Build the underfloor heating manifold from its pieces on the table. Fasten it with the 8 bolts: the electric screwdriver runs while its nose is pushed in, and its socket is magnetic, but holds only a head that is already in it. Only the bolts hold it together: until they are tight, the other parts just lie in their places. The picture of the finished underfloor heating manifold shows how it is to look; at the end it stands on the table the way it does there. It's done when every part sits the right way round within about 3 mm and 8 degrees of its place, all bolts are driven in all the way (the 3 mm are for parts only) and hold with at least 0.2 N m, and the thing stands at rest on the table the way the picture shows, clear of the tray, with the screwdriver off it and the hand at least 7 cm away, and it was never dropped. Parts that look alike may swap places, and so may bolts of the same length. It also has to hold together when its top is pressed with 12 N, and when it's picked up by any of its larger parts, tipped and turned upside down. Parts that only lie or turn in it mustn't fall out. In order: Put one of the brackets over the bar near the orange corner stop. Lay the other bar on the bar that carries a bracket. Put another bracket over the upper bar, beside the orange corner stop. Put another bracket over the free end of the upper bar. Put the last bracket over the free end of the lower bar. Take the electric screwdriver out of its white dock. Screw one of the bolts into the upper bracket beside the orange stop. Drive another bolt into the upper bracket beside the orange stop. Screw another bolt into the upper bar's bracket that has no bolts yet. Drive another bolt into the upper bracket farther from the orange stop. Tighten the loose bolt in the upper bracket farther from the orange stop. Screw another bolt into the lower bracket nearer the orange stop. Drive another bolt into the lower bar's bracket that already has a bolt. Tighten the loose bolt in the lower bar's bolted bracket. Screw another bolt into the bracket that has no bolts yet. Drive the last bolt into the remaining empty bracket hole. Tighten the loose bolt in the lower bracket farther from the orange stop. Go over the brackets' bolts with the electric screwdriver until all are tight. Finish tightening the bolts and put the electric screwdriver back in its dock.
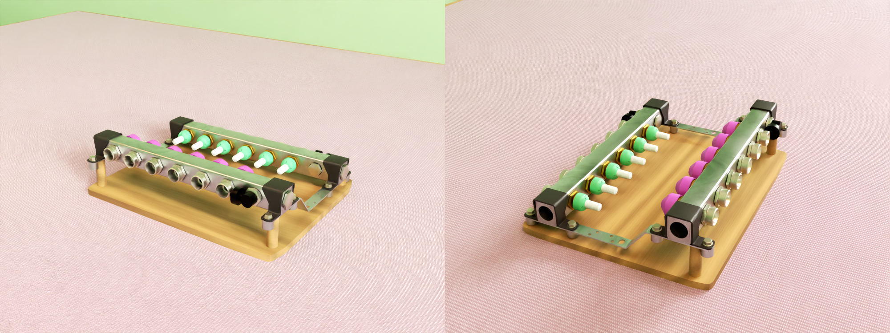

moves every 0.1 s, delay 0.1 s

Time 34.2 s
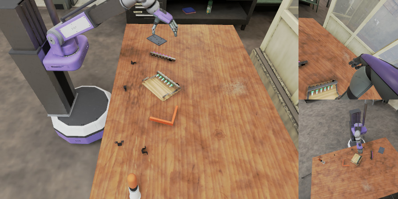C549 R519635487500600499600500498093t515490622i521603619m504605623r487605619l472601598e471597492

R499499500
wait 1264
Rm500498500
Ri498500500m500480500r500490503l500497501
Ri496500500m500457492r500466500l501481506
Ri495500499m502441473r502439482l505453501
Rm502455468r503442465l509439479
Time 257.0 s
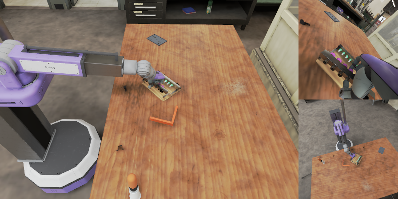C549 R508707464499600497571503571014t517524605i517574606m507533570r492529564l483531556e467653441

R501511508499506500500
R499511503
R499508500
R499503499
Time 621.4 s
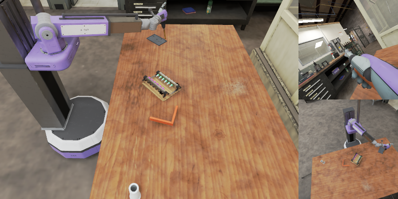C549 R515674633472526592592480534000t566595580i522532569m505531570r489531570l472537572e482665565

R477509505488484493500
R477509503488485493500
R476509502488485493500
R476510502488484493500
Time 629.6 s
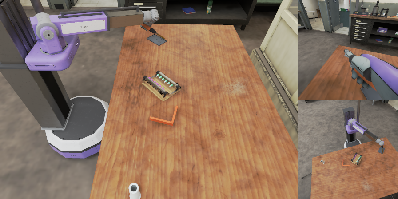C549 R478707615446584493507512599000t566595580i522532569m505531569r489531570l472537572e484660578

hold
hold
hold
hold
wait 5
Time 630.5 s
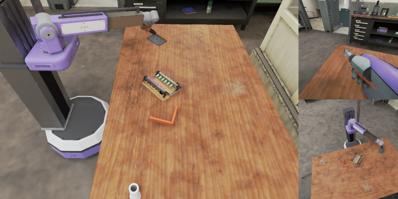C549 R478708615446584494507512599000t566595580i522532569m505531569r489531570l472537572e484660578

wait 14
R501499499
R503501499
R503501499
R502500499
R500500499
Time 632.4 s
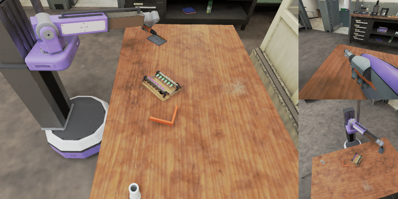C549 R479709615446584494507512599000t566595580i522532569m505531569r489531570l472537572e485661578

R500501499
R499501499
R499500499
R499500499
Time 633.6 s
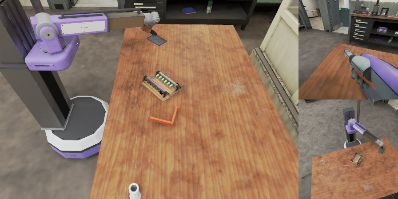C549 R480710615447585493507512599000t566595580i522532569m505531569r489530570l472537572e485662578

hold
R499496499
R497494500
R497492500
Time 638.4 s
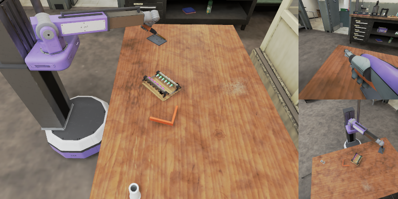C549 R479707615446584494507512599000t566595580i522532569m505531569r489530570l472537572e485660578

hold
hold
hold
hold
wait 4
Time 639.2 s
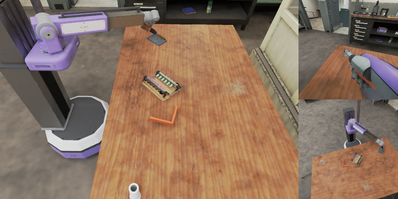C549 R479707615446584494507512599000t566595580i522532569m505531569r489530570l472537572e485660578

hold
hold
hold
hold
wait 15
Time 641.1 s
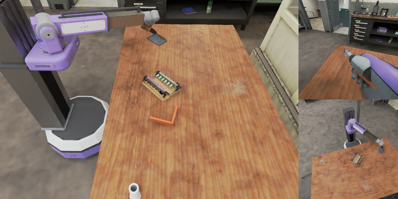C549 R479707615446584493507512599000t566595580i522532569m505531569r489530570l472537572e485660578

hold
hold
hold
hold
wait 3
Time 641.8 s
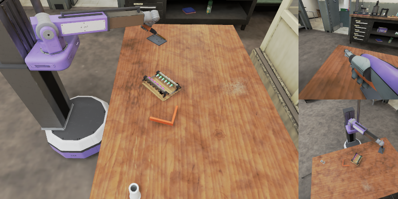C549 R479707615446584494507512599000t566595580i522532569m505531569r489530570l472537572e485660578

hold
hold
hold
hold
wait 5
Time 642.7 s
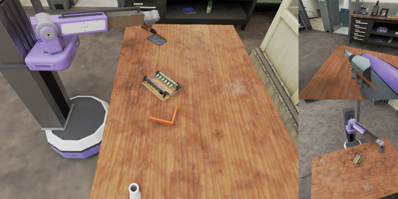C549 R479707615446584494507512599000t566595580i522532569m505531569r489530570l472537572e485660578

hold
hold
hold
hold
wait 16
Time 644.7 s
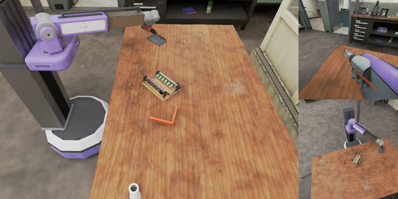C549 R479707615446584494507512599000t566595580i522532569m505531569r489530570l472537572e485660578

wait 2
R499496497501501499500
R499493492502503500500
R499488484504506502500
R498483476507509504500
R498478469509511506500
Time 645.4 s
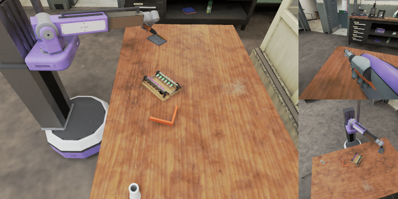C549 R479704612444583500513508599000t566595580i522532569m505531569r489530570l472537572e484658569

R498475463510513507500
R500474461510514507500
R500474460510514508500
R501474459510513508500
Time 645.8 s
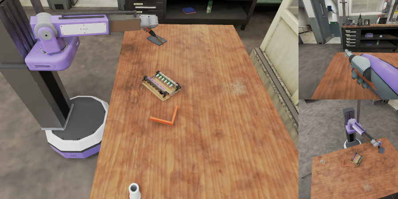C549 R478693596437574526533496594000t566595580i522532569m505531569r489530570l472537572e480656548

R501475459510513507500
R501475457509513507500
R501475455510514508500
R502475453510513508500
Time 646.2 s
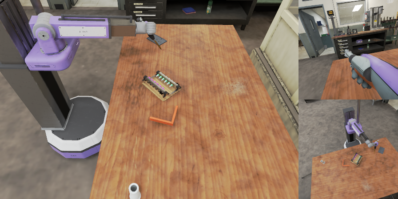C549 R479684582437563545549488586000t566595580i522532569m505531569r489530570l472537572e474655526

R503476451510513508500
R504476450510513507500
R503476450510513507500
R503477449510513508500
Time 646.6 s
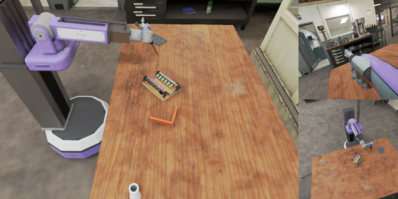C549 R481674563441548565567483572000t566595580i522532569m505531569r489530570l472537572e468654506

R503478447509513508500
R504480447509513507500
R503481446509513507500
R502482447510512507500
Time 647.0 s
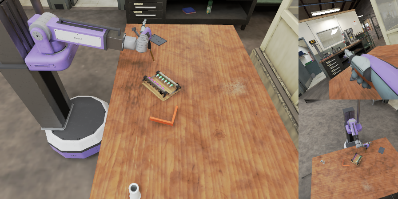C549 R483665542451531582581482555000t566595580i522532569m505531569r489530570l472537572e461654486

R501483448509512507500
R501484447509512507500
R501485447509511507500
R501486447509511507500m500501493
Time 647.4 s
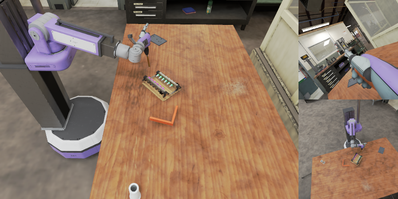C549 R485657520465515592592485537000t566595580i522532569m505531569r489530570l472537572e454654469

R502487447508511507500
R502490452507510506500
R501494459506509505500
R500500473504506503500
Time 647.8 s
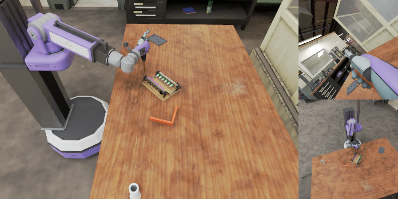C549 R486653500478501598597491521000t566595580i522532569m505531569r489530570l472537572e448655455

R500505487502503501500
R500506498
hold
hold
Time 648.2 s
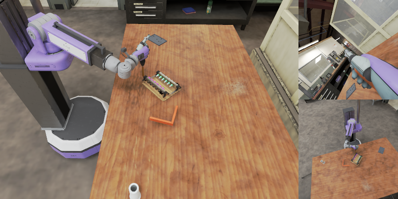C549 R486654495483497598598492517000t566595580i522532569m505531569r489530570l472537572e446658453

R500499500
hold
R499499500499500501500
R499499500
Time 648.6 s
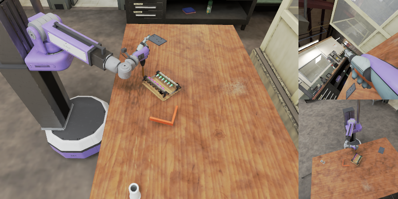C549 R487654495483497598598492517000t566595580i522532569m505531569r489530570l472537572e447657453

hold
hold
hold
hold
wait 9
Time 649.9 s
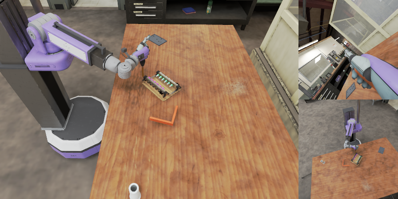C549 R487654495483497598598493517000t566595580i522532569m505531569r489530570l472537572e447657453

hold
hold
hold
hold
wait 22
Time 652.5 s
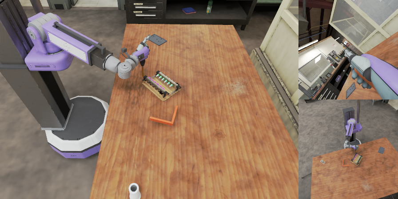C549 R487654495483497598598493517000t566595580i522532569m505531569r489530570l472537572e447657453

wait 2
R499500500
R499502501
R499505501
R499508501
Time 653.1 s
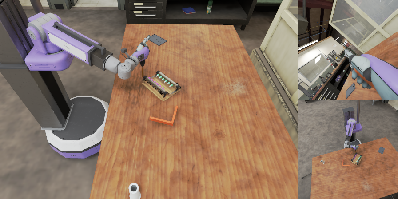C549 R486656495483497598598493517000t566595580i522532569m505531569r489530570l472537572e447658453

R499510500
R500509500
R500506500
hold
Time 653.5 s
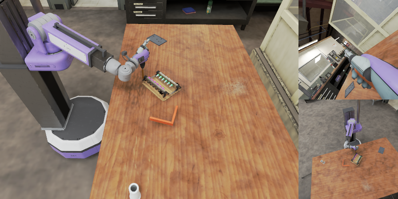C549 R487660495483497598598493517000t566595580i522532569m505531569r489530570l472537572e447662453

hold
hold
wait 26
R499500500
R499501500
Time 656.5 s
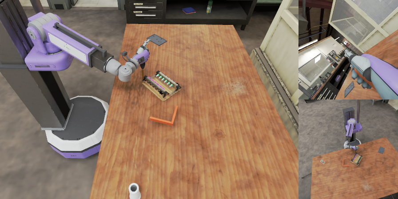C549 R487660495483497598598493517000t566595580i522532569m505531569r489530570l472537572e447662453

R500502500
hold
R500500501
R499500501
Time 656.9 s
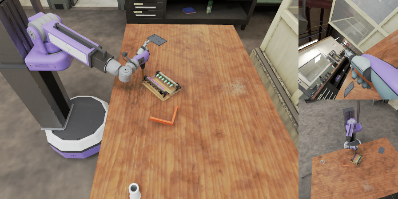C549 R487661496483497598598493517000t566595580i522532569m505531569r489530570l472537572e447663453

R499501500
hold
R500499500
hold
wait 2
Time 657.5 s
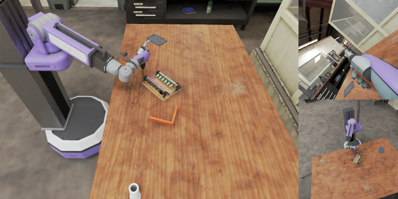C549 R487661496483497598598493517000t566595580i522532569m505531569r489530570l472537572e447663453

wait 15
R499498499
R499497499
R499496500
hold
hold
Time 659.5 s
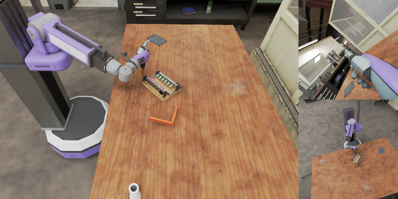C549 R487660495483497598598493517000t566595580i522532569m505531569r489530570l472537572e447662453

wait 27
R498501499
R497502499
R498502499
hold
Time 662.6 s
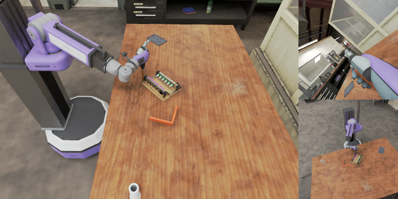C549 R486661495483497598598493517000t566595580i522532569m505531569r489530570l472537572e446663453

R499500500
hold
hold
hold
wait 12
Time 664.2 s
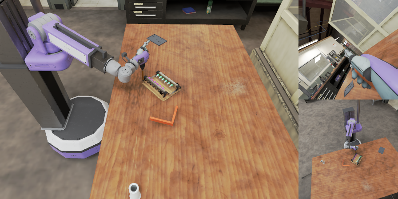C549 R486661495483497598598493517000t566595580i522532569m505531569r489530570l472537572e446663453

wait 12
R500499500
hold
R500499500
hold
hold
R499500500
R499501500
hold
R500500499
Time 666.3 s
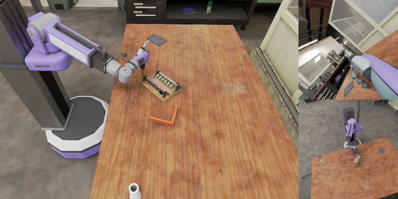C549 R486662495483497598598493517000t566595580i522532569m505531569r489530570l472537572e447663453

hold
hold
hold
hold
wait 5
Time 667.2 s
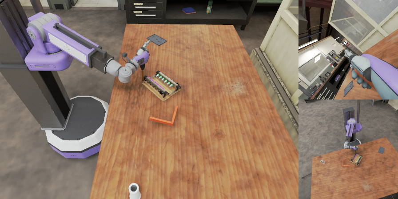C549 R486662495483497598598493517000t566595580i522532569m505531569r489530570l472537572e447663453

hold
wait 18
R500499500
R500498500
R500498501
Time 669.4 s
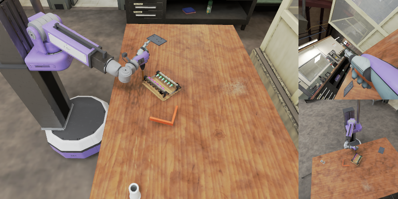C549 R487662495483497598598493517000t566595580i522532569m505531569r489530570l472537572e447663453

hold
hold
hold
R499500500
hold
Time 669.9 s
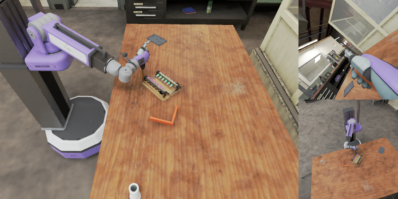C549 R487662495483497598598493517000t566595580i522532569m505531569r489530570l472537572e447663453

R500500500
hold
hold
hold
hold
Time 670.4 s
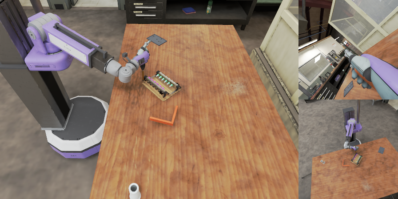C549 R487662496483497598598493517000t566595580i522532569m505531569r489530570l472537572e447663453

hold
hold
hold
hold
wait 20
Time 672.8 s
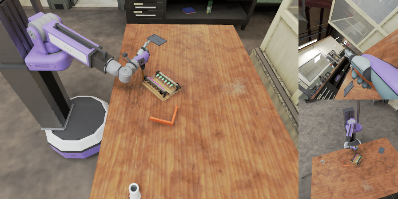C549 R487662496483497598598493517000t566595580i522532569m505531569r489530570l472537572e447663453

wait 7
R499500500
hold
R499501500
R500502500501500500500
R500504500502500500500
hold
R499503500
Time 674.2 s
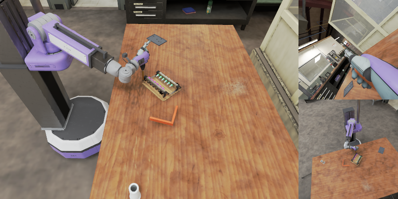C549 R487663496483497598598493517000t566595580i522532569m505531569r489530569l472537572e447664453

hold
R500502500
hold
hold
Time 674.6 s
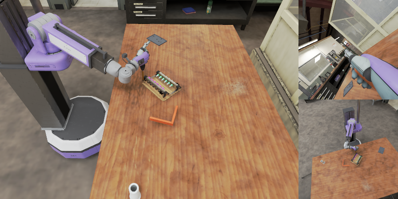C549 R486663496483497598598493517000t566595580i522532569m505531569r489530569l472537572e447665453

hold
hold
hold
R500502500
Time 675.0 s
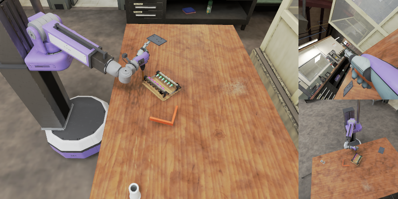C549 R486663496483497598598493517000t566595580i522532569m505531569r489530569l472537572e447665453

hold
hold
R500501500501499500500
R500499499500498500500
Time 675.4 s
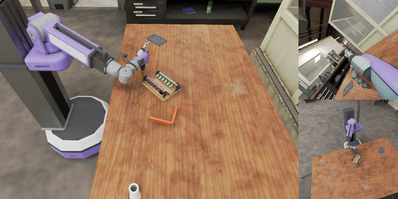C549 R486663496483498598598493517000t566595580i522532569m505531569r489530569l472537572e447665453

R500497499500497500500
R499496499
R499497499
R499496499500499500500
